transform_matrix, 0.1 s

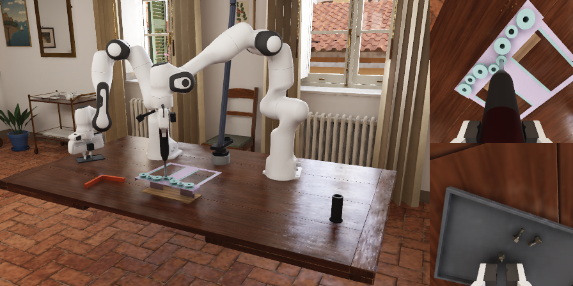R 284 -694 21, 0 0 -100, -97 24 0, 8. L 498 -13 279, 0 1 -100, -79 -61 -1, 37. Camera 1797 916 669, -85 -45 -27, -46 89 -1
right matrix: -0.245 -0.970 0.002 0.284 -0.970 0.245 0.000 -0.694 -0.001 -0.002 -1.000 0.021; gripper: 0.008
left matrix: 0.611 -0.792 0.005 0.498 -0.792 -0.611 0.005 -0.013 -0.001 -0.007 -1.000 0.279; gripper: 0.037

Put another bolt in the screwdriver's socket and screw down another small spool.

right matrix: -0.245 -0.969 0.002 0.283 -0.969 0.245 0.000 -0.694 0.000 -0.002 -1.000 0.017; gripper: 0.009
left matrix: 0.612 -0.791 0.004 0.498 -0.791 -0.612 0.005 -0.013 -0.002 -0.006 -1.000 0.277; gripper: 0.027
